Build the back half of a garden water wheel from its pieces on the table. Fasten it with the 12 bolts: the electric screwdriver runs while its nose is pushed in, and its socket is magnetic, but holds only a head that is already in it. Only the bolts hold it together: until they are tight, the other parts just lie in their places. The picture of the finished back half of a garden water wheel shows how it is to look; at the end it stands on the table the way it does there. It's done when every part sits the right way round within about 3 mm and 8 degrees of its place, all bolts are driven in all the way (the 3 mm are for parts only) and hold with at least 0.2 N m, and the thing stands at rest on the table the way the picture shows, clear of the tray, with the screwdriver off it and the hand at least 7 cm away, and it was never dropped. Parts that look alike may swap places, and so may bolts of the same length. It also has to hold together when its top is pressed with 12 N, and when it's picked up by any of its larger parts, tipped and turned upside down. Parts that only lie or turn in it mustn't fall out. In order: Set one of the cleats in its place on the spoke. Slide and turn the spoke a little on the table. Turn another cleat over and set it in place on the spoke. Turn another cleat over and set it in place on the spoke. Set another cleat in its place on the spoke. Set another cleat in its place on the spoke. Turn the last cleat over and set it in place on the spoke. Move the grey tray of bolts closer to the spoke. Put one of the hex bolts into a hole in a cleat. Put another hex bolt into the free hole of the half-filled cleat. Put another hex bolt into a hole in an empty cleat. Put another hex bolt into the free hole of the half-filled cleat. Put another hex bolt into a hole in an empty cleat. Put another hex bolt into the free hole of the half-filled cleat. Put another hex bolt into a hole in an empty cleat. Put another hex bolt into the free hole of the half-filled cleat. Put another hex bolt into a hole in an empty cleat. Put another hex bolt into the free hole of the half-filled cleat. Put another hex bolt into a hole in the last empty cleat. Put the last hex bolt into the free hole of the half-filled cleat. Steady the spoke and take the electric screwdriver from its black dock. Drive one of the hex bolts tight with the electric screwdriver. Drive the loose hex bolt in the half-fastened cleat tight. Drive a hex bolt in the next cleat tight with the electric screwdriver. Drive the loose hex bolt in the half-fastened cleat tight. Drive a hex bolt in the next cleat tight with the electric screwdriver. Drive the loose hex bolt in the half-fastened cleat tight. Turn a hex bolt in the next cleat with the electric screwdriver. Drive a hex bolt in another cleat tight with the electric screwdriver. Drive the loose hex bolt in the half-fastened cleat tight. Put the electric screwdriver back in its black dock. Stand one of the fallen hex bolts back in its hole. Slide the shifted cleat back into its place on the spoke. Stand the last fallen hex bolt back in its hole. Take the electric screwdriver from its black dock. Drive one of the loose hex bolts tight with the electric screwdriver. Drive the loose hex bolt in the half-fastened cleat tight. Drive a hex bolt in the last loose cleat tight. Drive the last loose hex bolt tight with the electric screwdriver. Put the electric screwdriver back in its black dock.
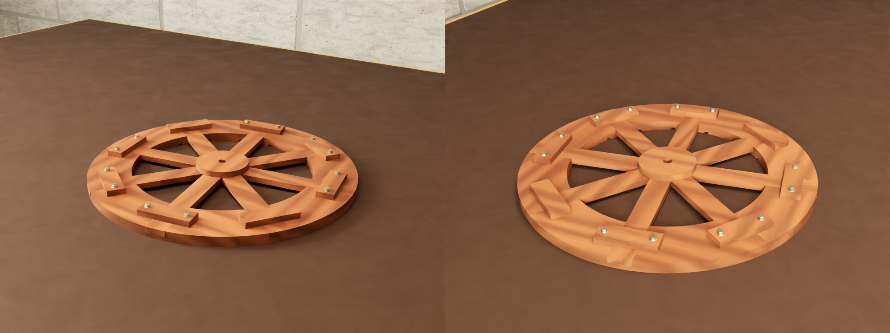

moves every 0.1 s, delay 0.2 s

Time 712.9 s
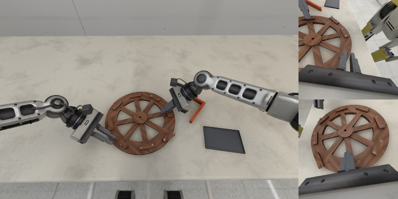C553 R513628326435574485477500597000e593565282 L466623292573563473466500406011e379554263 E500553

L510508496
L509507496
L508505497
L506505498
L505504499
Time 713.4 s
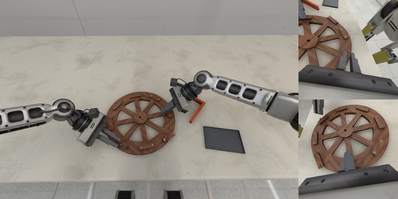C553 R512628326435574485477500597000e593565282 L470626291572563473465500406011e382557265 E500553

L503503499
L502503499
L501502500
L501501500
hold
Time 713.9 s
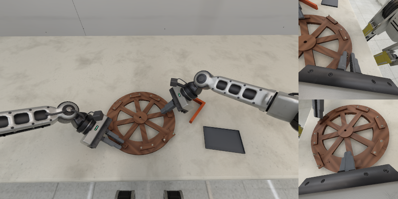C553 R512628326435574485477500597000e593565282 L472628290572563473465500406011e383558265 E500553

hold
L500500500
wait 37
L500500500500501500489
hold
hold
hold
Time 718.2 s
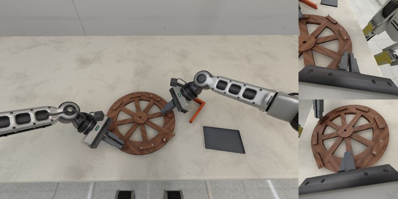C553 R513628326435574485477500597000e593565282 L472628290572563472464500407006e383558266 E500553

hold
hold
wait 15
L500498500
L500497499500501500500
L500498497500504500500
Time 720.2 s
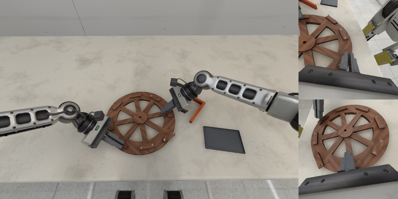C553 R513628326435574485477500597000e593565282 L472628290572563472464500407006e383558266 E500553

L501499493500507500500
L502499490500510500500
L502500490500511500500
L501501492500510500500
L501502493500508500500
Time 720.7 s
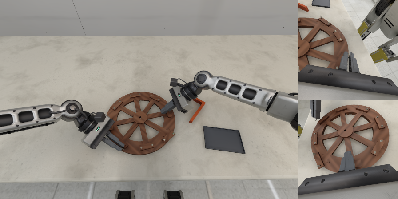C553 R513628326435574485477500597000e593565282 L473627286567563462451500413006e385559268 E500553

L501504495500505500500
L501505497
L500505499
L500504501
hold
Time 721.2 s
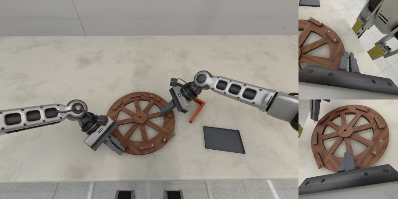C553 R512628326435574485477500597000e593565282 L473629284564563457444500417006e386561269 E500553

L501501501
hold
L501500501
L501500501
hold
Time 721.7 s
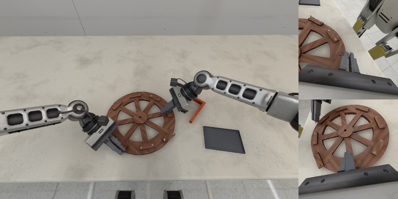C553 R513628326435574485477500597000e593565282 L474630284564563457444500417006e387561270 E500553

L500500501
L500500502
hold
hold
hold
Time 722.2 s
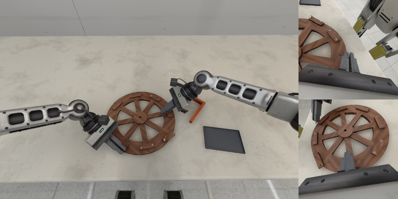C553 R513628326435574485477500597000e593565282 L474630285564563457444500417006e387561270 E500553

hold
hold
hold
hold
hold
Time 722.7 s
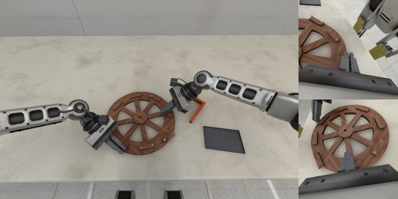C553 R513628326435574485477500597000e593565282 L474630285564563457444500417006e387561270 E500553

hold
hold
hold
hold
hold
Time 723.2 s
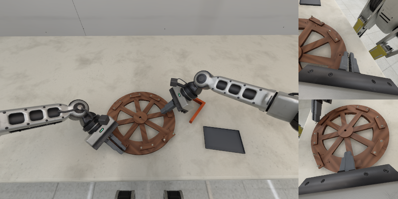C553 R513628326435574485477500597000e593565282 L474630285564563457444500417006e387561270 E500553

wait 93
L499500499
L499499498
L498498497
L498495497
L499491497
L499488498e496491500
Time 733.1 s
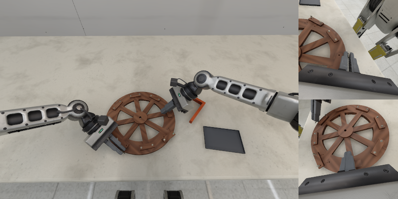C553 R513628326435574485477500597000e593565282 L473629284564563457445500417006e386560269 E500553

L499488498
L500490499
L500494500499500500500
L500495501497498502500
L500495501494495505500
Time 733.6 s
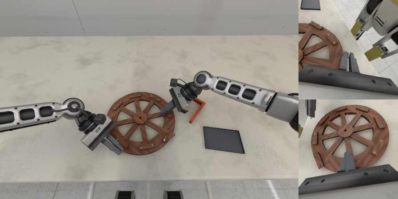C553 R512629326435574485477500597000e593566282 L473624283564563457445500417006e384557269 E500553

L500494500491491509500
L500492500488487512500
L500492501485485515500
L500494501483483517500
L501496502483481518500
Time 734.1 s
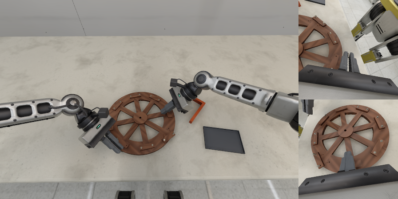C553 R512628326435574485477500597000e593565282 L473620284560567456464474410006e384554271 E500553

L502498503483480518500
L502500504484479518500
L501502505484479519500
L501503506484479519500
L502503506485478518500e508494513
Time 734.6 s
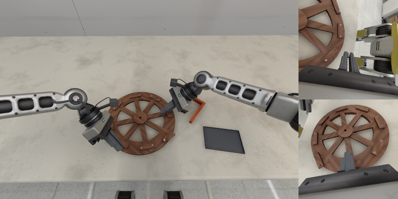C553 R513629326435574485477500597000e593566282 L473619285554572456508444417006e387551276 E500553

L502503506486478518500
L501503505486478518500
L501503504486477519500
L502504505487477519500
L502503506488477519500
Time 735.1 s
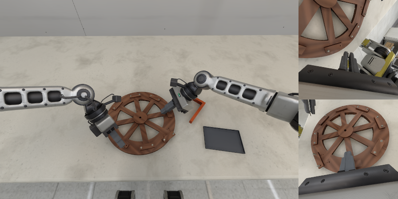C553 R512628326435574485477500597000e593565282 L474621288545578456563438453006e391549282 E500553

L501503505488476518500
L501503505489476518500
L501504506489476518500
L501505505489476519500
L501505503490475519500
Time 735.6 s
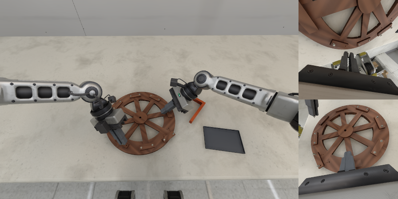C553 R512628326435574485477500597000e593565282 L475623291537582456590457496006e396547288 E500553

L500505502491476518500e510493509
L500506501492478516500
L500506500494482513500
L499505499496487510500
L499503499498491506500
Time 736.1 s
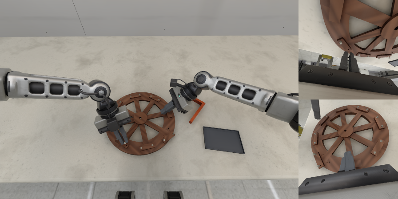C553 R512629326435574485477500597000e593566282 L475626292528585456590491542006e401545292 E500553

L500503500499495503500
hold
L500501499499500501500
hold
L500500500500500500500
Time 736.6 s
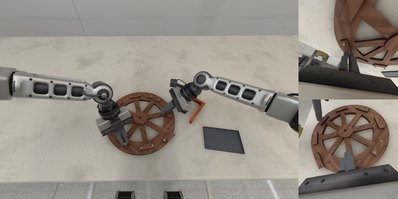C553 R513629326435574485477500597000e593566282 L475628292526586457585501552006e402545293 E500553

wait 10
L500500499
L501500499
L501501499500500499500
L501502500
L501502500500499499500
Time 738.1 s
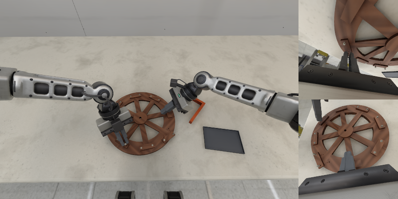C553 R513629326435574485477500597000e593566282 L475628291526586457585500552006e402545293 E500553

L501502500
L500502500500499500500
L500501501500498500500
L500501501500497500500
L500500500500497500500
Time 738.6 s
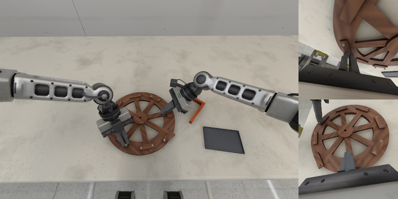C553 R513629326435574485477500597000e593566282 L475629291528586457584500554006e402546292 E500553

L499500499500497500500
L498500500500497500500
L499501501500497500500
L500501501500497500500
L500500500500496501500
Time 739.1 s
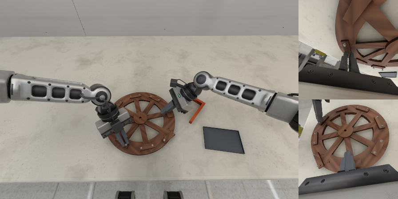C553 R512629326435574485477500597000e593566282 L475629292531586459581500559006e400546291 E500553

L500501500500496500500
L501501500500497500500
L501500500500497500500
L500500499500497500500
L500501500500497500500
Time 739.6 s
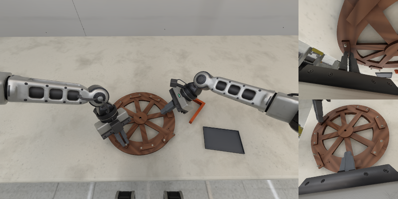C553 R512629326435574485477500597000e593566282 L475630292533586461577500564006e399546290 E500553

L500502500
hold
L500501499
hold
hold
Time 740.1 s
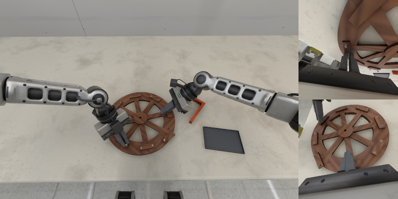C553 R513629326435574485477500597000e593566282 L475630292534586462575500566006e399546290 E500553

hold
hold
hold
L500499500500500500514
L500499500500500500505
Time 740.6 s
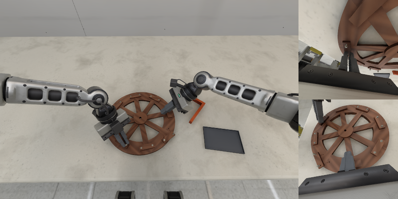C553 R513629326435574485477500597000e593566282 L475630291534586462575500566006e399546290 E500553

hold
hold
hold
L500499501
L499498501
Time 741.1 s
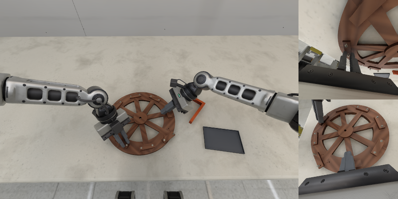C553 R513629326435574485477500597000e593566282 L475630291534586462575500566011e399546290 E500553

L499495501
L499493501
L499491501
L500489501
L500489501
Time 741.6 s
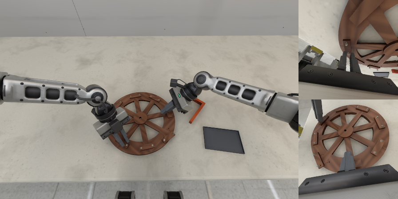C553 R513629326435574485477500597000e593566282 L475628292534586462575500566011e398545290 E500553

L499493501
L499496501
hold
hold
hold
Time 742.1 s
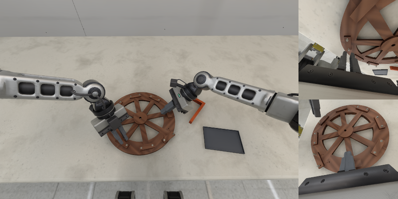C553 R513629326435574485477500597000e593566282 L475623292534586462575500566011e397543289 E500553

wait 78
L501498500
L502496500500498498505
L504495501499496495500
L507494501497494491513
L512493502496491486500
L517494502495488483506
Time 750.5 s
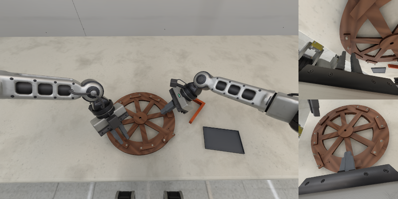C553 R512629326435574485477500597000e593566282 L476621293542582462571496570024e395544287 E500553

L520495502493484481500
L522495503492480481500
L523496504491478483500
L524497504491476486500
L525498504491474490500
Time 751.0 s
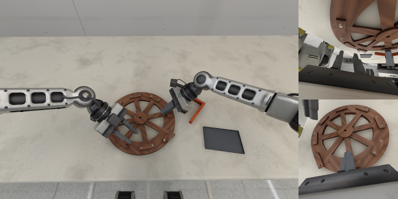C553 R512629326435574485477500597000e593566282 L488618294577557472541488590030e389554278 E500553

L525498505490473494500
L525499505490473498500e507496513
L525500503491475501500
L522500502492479504500
L517501503494483507500e540463546
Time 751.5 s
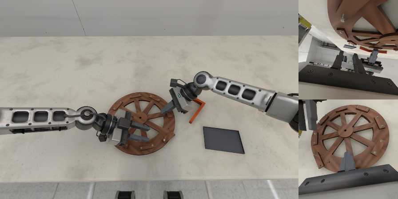C553 R513629326435574485477500597000e593566282 L501618296588548502497501600030e393554282 E500553

L515503504495483509500
L518505504494481513500
L520507506494480517500
L519508506495482519500e570475523
L515509505496485518500e556487512
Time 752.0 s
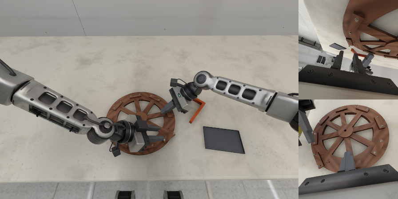C553 R513629326435574485477500597000e593566282 L512619298570566527457509590030e422536303 E500553

Re500499500 L511509503497489515500e538498505
L509508500498493510500e524505501
L505506499499496505500e511508500
L501506499499498503500e502509499
hold
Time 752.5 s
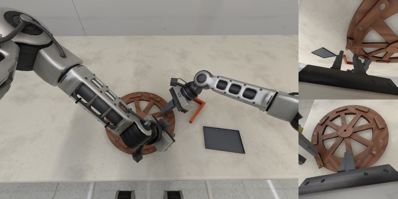C553 R512628326435574485477500597000e593566282 L518624299547581535440500580030e441535306 E500553

hold
L500501500
hold
hold
hold
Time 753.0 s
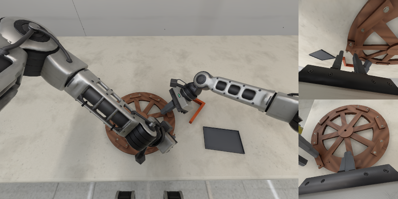C553 R512629326435574485477500597000e593566282 L518625300546582535440500580030e441537306 E500553

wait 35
L500502500
L500504500
L500507500
L500509499e496514498
L500510499
L499509500e494514497
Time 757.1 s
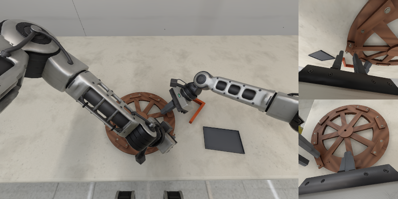C553 R513629326435574485477500597000e593566282 L518627299546582535440500580030e440540306 E500553

L500507500
L500505500
L500503500
L499502500
hold
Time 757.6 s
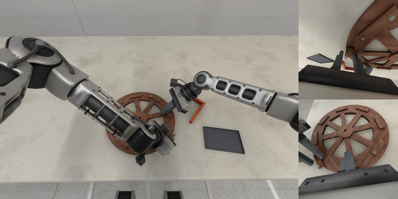C553 R513629326435574485477500597000e593566282 L518631299546582535440500580030e439544305 E500553

hold
L500500500500500500479
hold
hold
hold
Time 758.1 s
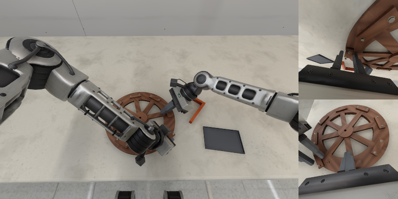C553 R513629326435574485477500597000e593565282 L518631299546582535440500580018e438545305 E500553

hold
hold
hold
hold
hold
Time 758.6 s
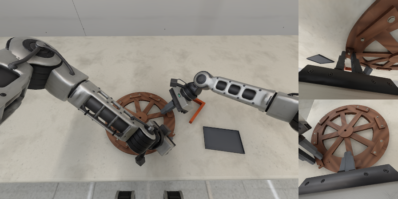C553 R513629326435574485477500597000e593565282 L518631299546582535440500580018e438545305 E500553

hold
hold
hold
hold
L500501499
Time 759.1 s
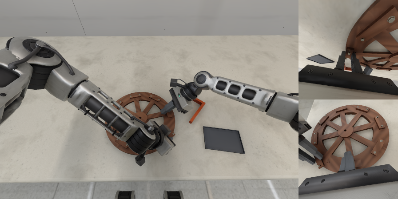C553 R513629326435574485477500597000e593565282 L518631299546582535440500580018e438545305 E500553

L500502499
L501502500
hold
hold
hold
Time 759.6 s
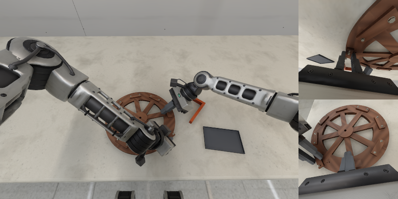C553 R513629326435574485477500597000e593566282 L518631299546582535440500580018e439545305 E500553

hold
hold
hold
hold
hold
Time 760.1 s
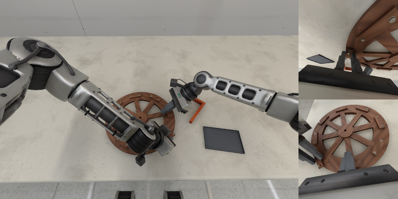C553 R513629326435574485477500597000e593566282 L518631299546582535440500580018e439545305 E500553

hold
hold
R501499500
R501497500
R502493501
R503491501
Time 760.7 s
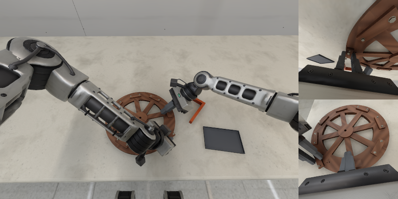C553 R513628326435574485477500597000e593565282 L518631299546582535440500580018e439545305 E500553

R505489500501499499500
R508488498502498498514
R512489494503496496506
R515492489504493493495
R518496484506491491500
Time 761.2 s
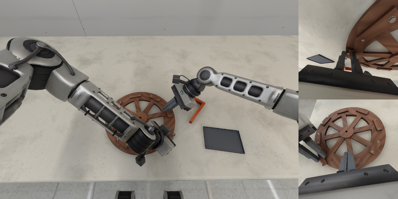C553 R517622325438577485474498597005e597562281 L518631299546582535440500580018e439545305 E500553

R521500480507489489503
R520502477507487488500
R517503477507487488500
R513503479505489490500
R510504482503491493500
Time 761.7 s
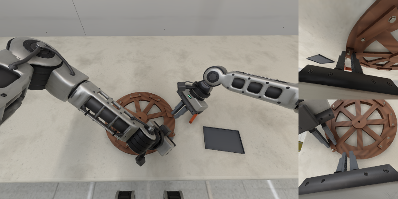C553 R526622315456589485456494589010e604556278 L518631299546582535440500580018e439545305 E500553

R503505485502494495500e502496501
R498505488501497497505
R495504492
R494505494500499500497
R494504496
